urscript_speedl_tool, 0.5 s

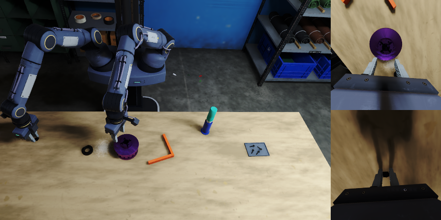R -568 975 583, 0 100 0, 19 0 98, 18. L -143 865 551, 0 100 0, -40 0 -92, 50. Base. Camera 987, 6 77 63, 100 -8 0

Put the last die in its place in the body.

speedl(in_tool([-0.005, 0.003, -0.027, -0.01, -0.01, -0.01]), a=5) # right
rq_move(225) # right
speedl(in_tool([0.000, 0.000, 0.000, 0.00, 0.00, 0.00]), a=5) # left
rq_move(139) # left
set_base([0.000, 0.000, 0.000])
